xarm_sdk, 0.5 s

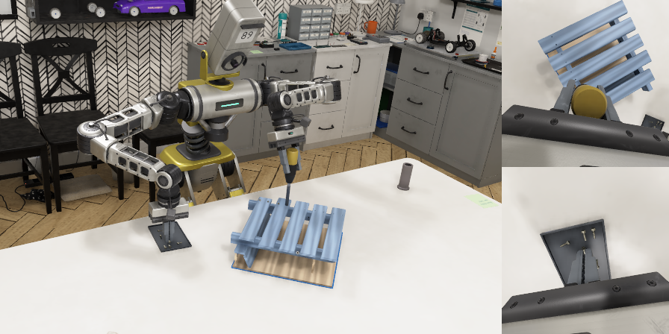R 373 -380 15, 0 0 -100, -18 -98 0, 2. L 500 -21 227, 44 0 -90, 0 -100 0, 36. Base. Camera 1645 -1066 944, -72 55 -42, 58 81 7
right.set_servo_cartesian([372.8, -380.0, 15.1, -179.9, 0.2, -10.5])
right.set_gripper_position(14)
left.set_servo_cartesian([499.6, -20.9, 227.0, -179.7, -26.1, 0.0])
left.set_gripper_position(279)
base.move(0.0, 0.0, 0.0)

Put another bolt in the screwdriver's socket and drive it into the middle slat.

right.set_servo_cartesian([372.1, -358.6, 56.7, -171.6, -0.7, 3.3])
right.set_gripper_position(0)
left.set_servo_cartesian([499.6, -21.7, 235.8, -179.7, -25.8, -0.2])
left.set_gripper_position(203)
base.move(0.0, 0.1, 0.0)
